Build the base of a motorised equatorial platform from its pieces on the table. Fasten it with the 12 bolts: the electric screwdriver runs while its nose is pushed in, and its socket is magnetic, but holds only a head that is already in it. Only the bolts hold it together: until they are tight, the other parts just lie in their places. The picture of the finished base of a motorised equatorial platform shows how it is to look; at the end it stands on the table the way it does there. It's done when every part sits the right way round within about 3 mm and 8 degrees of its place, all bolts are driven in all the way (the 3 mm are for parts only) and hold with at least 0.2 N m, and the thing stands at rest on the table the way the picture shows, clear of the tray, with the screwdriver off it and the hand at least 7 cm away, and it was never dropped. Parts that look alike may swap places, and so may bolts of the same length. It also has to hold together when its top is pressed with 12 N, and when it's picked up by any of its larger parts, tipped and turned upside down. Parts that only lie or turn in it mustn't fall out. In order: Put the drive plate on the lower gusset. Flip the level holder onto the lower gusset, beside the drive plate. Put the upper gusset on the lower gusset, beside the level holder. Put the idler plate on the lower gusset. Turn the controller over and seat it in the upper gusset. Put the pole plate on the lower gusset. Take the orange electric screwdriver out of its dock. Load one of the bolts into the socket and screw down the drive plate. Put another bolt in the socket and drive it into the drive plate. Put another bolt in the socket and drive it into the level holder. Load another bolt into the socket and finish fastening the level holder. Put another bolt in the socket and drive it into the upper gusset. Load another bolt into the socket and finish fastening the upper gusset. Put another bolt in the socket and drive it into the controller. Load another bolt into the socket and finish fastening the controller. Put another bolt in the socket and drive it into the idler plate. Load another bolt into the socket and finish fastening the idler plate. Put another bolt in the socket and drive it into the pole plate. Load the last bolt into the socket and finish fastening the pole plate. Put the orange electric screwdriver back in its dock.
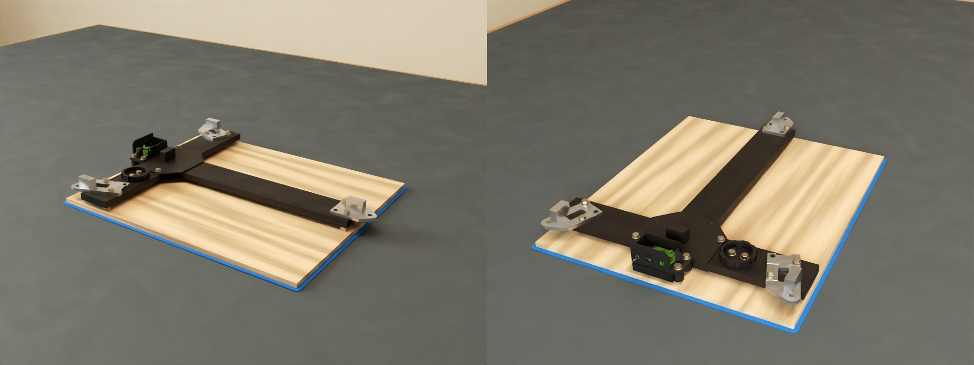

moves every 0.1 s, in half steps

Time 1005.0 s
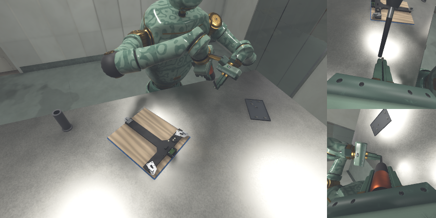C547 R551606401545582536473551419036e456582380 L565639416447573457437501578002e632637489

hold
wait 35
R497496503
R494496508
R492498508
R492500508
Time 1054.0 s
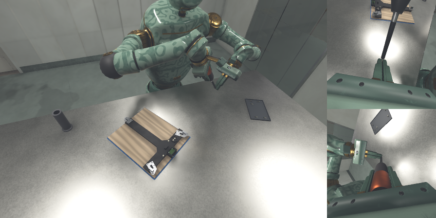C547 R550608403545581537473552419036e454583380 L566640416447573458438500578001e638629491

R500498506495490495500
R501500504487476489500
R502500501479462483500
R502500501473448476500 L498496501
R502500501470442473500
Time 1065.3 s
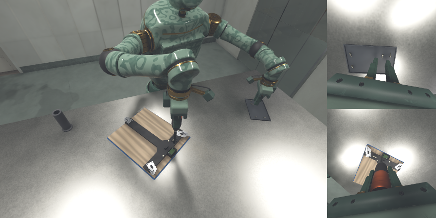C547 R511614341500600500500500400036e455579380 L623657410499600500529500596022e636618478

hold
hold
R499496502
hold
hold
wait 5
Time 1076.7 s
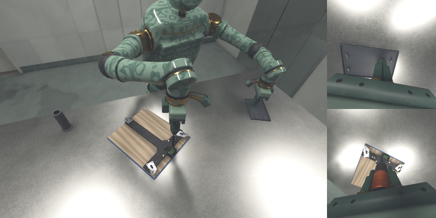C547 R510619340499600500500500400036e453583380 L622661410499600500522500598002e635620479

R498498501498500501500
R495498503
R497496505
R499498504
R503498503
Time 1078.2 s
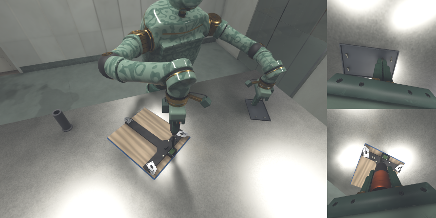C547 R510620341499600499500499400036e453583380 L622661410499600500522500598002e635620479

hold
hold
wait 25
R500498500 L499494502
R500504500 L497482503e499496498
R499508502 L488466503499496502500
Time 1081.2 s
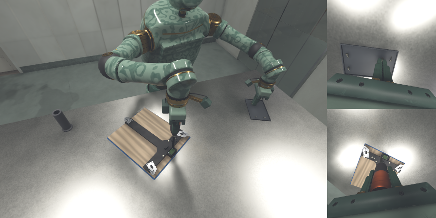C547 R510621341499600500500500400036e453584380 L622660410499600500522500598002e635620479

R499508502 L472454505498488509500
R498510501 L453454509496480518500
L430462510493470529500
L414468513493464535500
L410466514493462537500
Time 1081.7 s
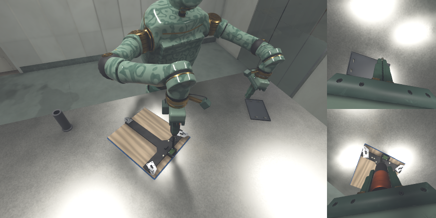C547 R510621341499600499500499400036e453584380 L606649412481598492499507600002e638615481

L408468512493460537500
L408472512491458538500
R498506501 L408474510492460539500
L409478510492460539500e496542524
L414484511491462536500
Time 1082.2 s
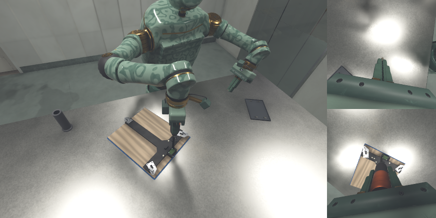C547 R510621341500600499500499400036e453584380 L581641415455585473458507591002e639622487

R498506501 L422488509492466531500
L438490506495474526500
L455492504495482520500
R498506499 L474496503497488511500
hold
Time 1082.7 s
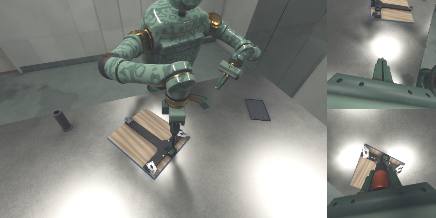C547 R510621341500600499500499400036e453584380 L566639416447573457438501578002e637629490

hold
hold
hold
R500506500
hold
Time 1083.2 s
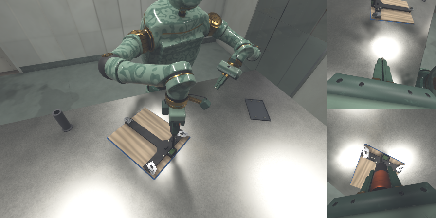C547 R510622341500600500500500400035e453584380 L566639416447573457438500578002e637629490

hold
R498506501
hold
hold
hold
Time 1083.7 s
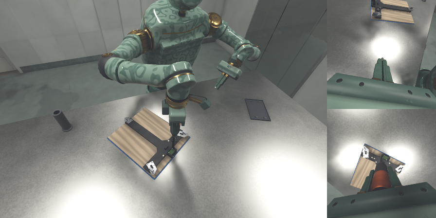C547 R510622341499600499500499400035e453584380 L566639416447573457438500578002e637629490

hold
hold
hold
R500506500
hold
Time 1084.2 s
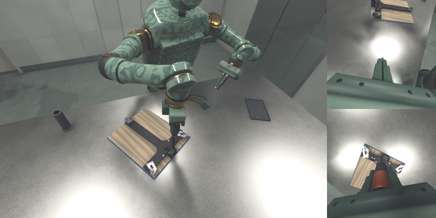C547 R510622341499600499500499400035e453584380 L566639416447573457438500578002e637629490

hold
R498506501
hold
hold
R500506500
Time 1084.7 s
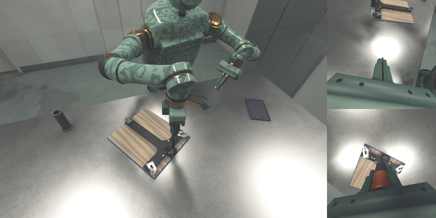C547 R510622341499600499500499400035e453585380 L566639416447573457438500578002e637629490

hold
hold
R498506501
hold
hold
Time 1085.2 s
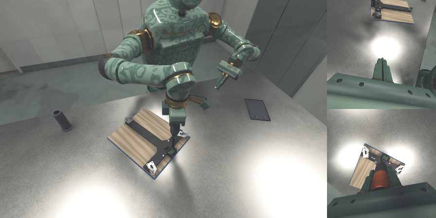C547 R510622341499600499501499400036e453585380 L566639416447573457438500578002e637629490

R498506501
hold
hold
hold
hold
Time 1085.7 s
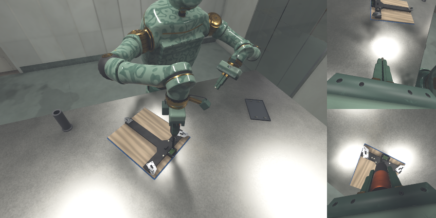C547 R510622341499600499500499400035e452585380 L566639416447573457438500578002e637629490

R499506498
hold
R500508500
R498508501
hold
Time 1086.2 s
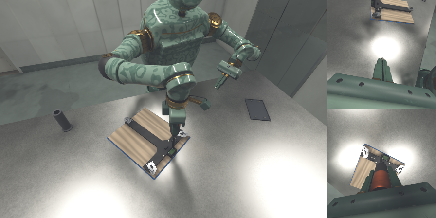C547 R510622341499600499500499400035e453585380 L566639417447573457438500578002e637629490

hold
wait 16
R498502499
R498488501
R498472501
R499448502
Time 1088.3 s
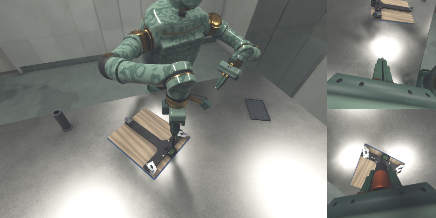C547 R510620340499600500500500400036e453583380 L566639416447573457438500578002e637629490

R506434513502502499500
R521442532507506494500 L499498502
R534458549510510491500
R542472565515512488500
R548480578519514485500
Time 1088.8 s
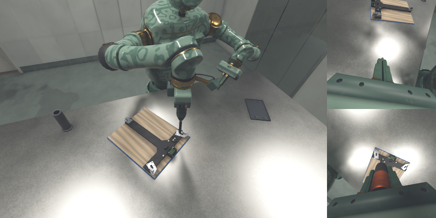C547 R517607350506600507494507400036e455575382 L566639416447573457438500578002e637629490

R551482584519516485500
R554482585519516485500
R554486587521514484500
R552490585521514484500
R551496584521516484500
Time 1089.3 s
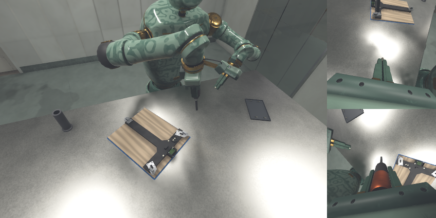C547 R532604373522595522482526405036e454574382 L566639416447573457438500578002e637629490

R554498585520516482500
R551502584520516482500
R549504582521516484500
R545502575519514485500
R540502564515512486500
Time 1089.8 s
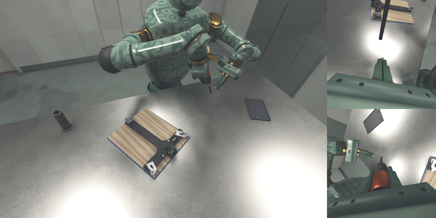C547 R546605395539586534474545415035e454578381 L566639416447573457438500578002e637629490

R529500546511508489500
R518498528509504494500
R507498512503502497500
hold
R499498502
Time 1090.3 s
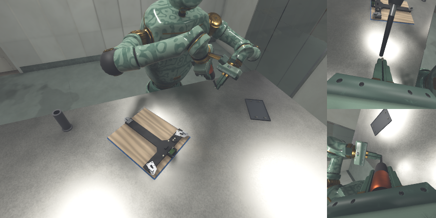C547 R550605401545582536473551419035e455580380 L566639416447573457438500578002e637629490

hold
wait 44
R497496503
R495498505
R496500507
R496502507
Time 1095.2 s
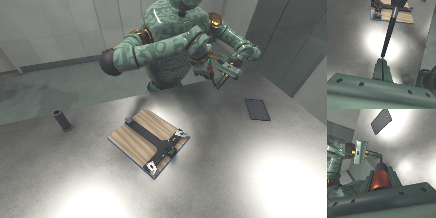C547 R550606402545582536473551419035e455580380 L566639416447573457438500578002e637629490

R498504507
R502504506
R501504504
R499502504 L501498502
R499500504
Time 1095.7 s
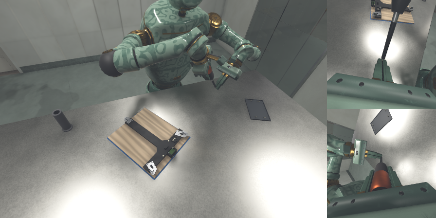C547 R550607403545581536473551419035e454581380 L566639416447573458438500578002e637629490

R503498505
R505498503
R504498501
R500500500
R498502499
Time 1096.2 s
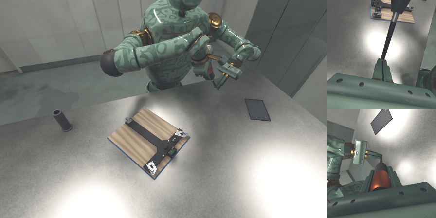C547 R550607403545581537473552419035e455581380 L566639416447574458438500578002e637629490

R496502501
R497500505
R499498504495492495500 L498496501
R501498502489480490500
R502500499481464484500
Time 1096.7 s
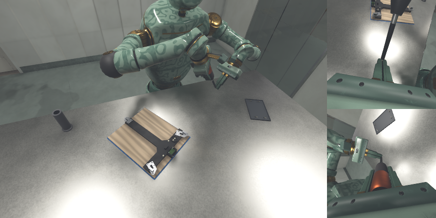C547 R550608403545581536484547413035e455582380 L566639416447573457438500578002e637629490

R502500499473450478500
R500498500470444473500
R501498502467442471500
R501498502468442473500e507518496
R501498502468442473500
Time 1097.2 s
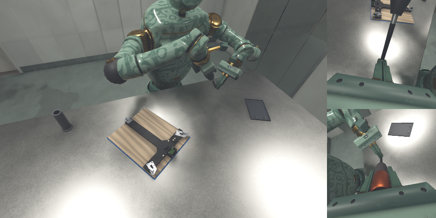C547 R550608403545582537543516411036e457588378 L566639416447573457438500578001e637629490

R501498502468442473500
R501498502470442473500
R501498502486470485500
R501498502510516506500
R499498504526546520500
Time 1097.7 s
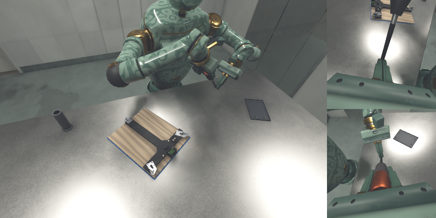C547 R550608403545581536559503420036e459591378 L566639416447573457438500578001e637629490

R499498504531556525500
R499498502534558526500
R499496502534558526500
R499496502524542519500
R499498502507514504500
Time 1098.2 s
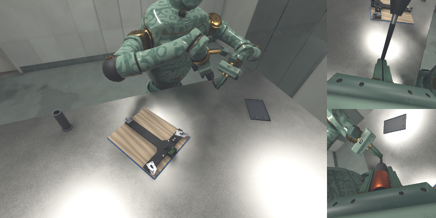C547 R550608403545581536514534407035e456586379 L566639416447573457438500578001e637629490

R501498502499498498500
hold
R501498502
hold
hold
hold
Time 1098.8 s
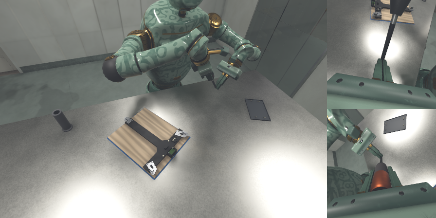C547 R550608403545581537516533407035e456586379 L566639416447573457438500578002e637629490

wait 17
L498500501498500501520
hold
hold
hold
hold
hold
hold
hold
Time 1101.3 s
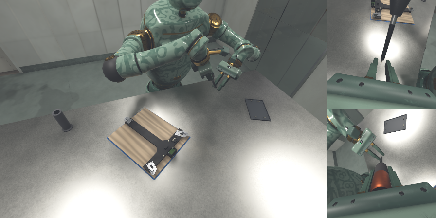C547 R550608403545581537516533407035e456586379 L566639416447573457438501578022e637630490

hold
hold
hold
hold
hold
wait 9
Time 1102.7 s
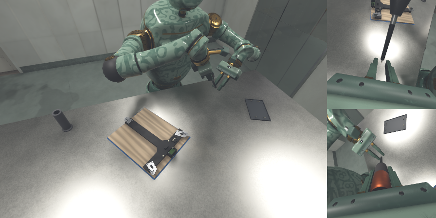C547 R550608403545581537516533407035e456586379 L566639416447573457438501578022e637630490

hold
hold
hold
hold
hold
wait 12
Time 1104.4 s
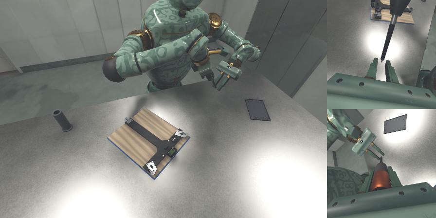C547 R550608403545581537516533407035e456586379 L566639416447573457438501578022e637630490

hold
hold
hold
hold
hold
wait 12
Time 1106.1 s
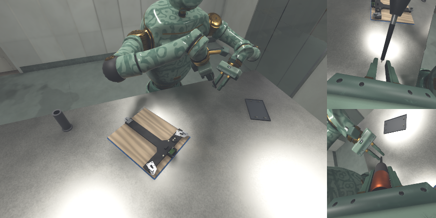C547 R550608403545581537516533407035e456586379 L566639416447573457438501578022e637630490

hold
hold
R496494499 L502496501
R490486492 L510490506501502498500
R482478480497500503500 L523486502503506495500
R470478458492502508500 L543492484507512486500
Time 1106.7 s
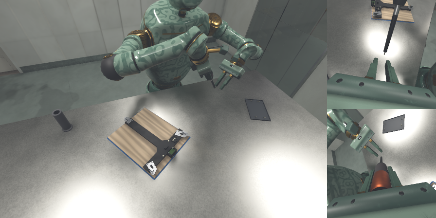C547 R547605400544583535515532406035e455585379 L570637416448575460440501580022e638627491

R462484436489502513500 L562500469508520477500
R458486422488502518500 L572506458511524470500
R457488416487504520500 L577510455512526468500
R454490415484504519500 L583514453512528466500
R453496417484502519500 L582518451512528466500
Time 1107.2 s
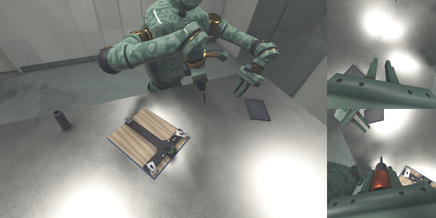C547 R535603378530593524508522403035e453578381 L591641404464591480463506593022e637616479

R451500416483502521500 L580522452511528464500
R450502414483504521500 L579528454511526464500
R451506416484504519500 L579528454512526466500
R452510415484502519500 L575528455510526466500
R452514415483502521500 L564534462508522469500
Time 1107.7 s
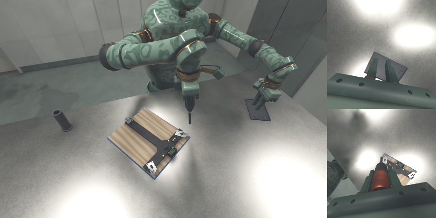C547 R522605354511599510503509400035e456575381 L613649391490599497490502599022e627609464

R454514421484504519500 L550538472506516476500
R458520428486502516500 L529538484502510485500
R468526442489502513500 L511532493
R483528469492502508500 L504518499
R495524491 L501504502499500498500
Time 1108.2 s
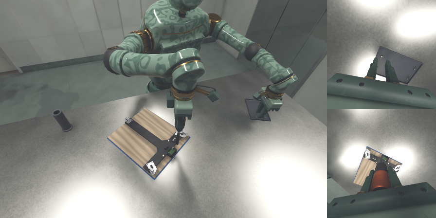C547 R514613339500600500500500400035e459578380 L619657388499600500497500600022e621611459

R498512501 L499498502
hold
R501498502
hold
hold
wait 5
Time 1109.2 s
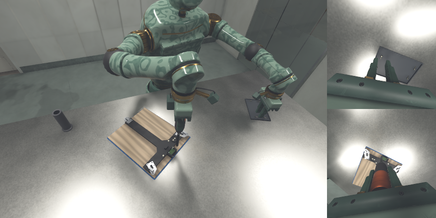C547 R514614339500600500500500400035e458579380 L619657388499600500497500600022e621611459

hold
hold
hold
hold
hold
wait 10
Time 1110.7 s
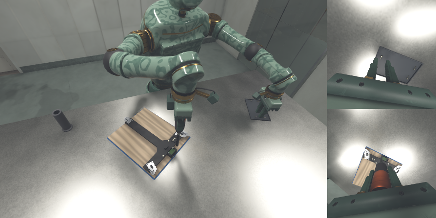C547 R514614339500600500500500400035e458579380 L619657388499600500497500600022e621611459

hold
hold
hold
hold
hold
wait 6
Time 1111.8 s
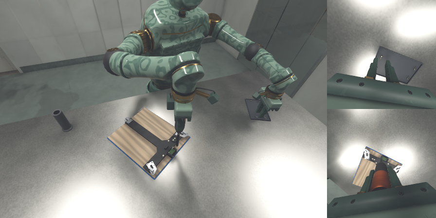C547 R514614339500600500500500400035e458579380 L619657388499600500497500600022e621611459

hold
hold
hold
hold
hold
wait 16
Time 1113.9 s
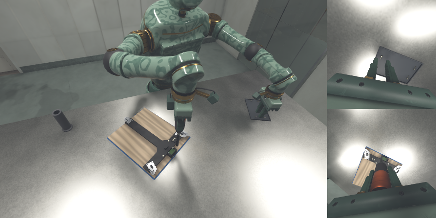C547 R514614339500600500500500400035e458579380 L619657388499600500497500600022e621611459

hold
hold
hold
hold
hold
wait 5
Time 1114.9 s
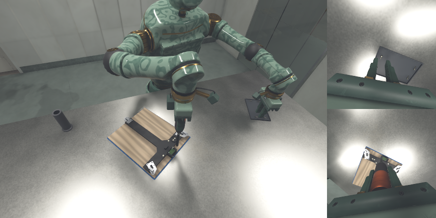C547 R514614339500600500500500400035e458579380 L619657388499600500497500600022e621611459

hold
hold
hold
hold
hold
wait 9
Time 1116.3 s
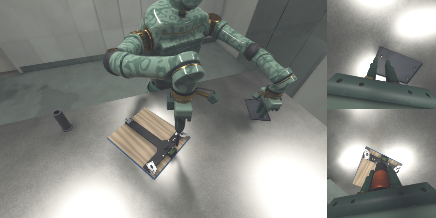C547 R514614339500600500500500400035e458579380 L619657388499600500497500600022e621611459

hold
hold
hold
hold
hold
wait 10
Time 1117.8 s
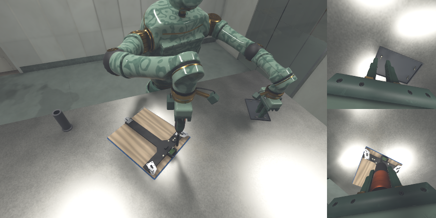C547 R514614339500600500500500400035e458579380 L619657388499600500497500600022e621611459

hold
hold
hold
R498498501 L499498502500500500487
R496508501 L500502500500502500500
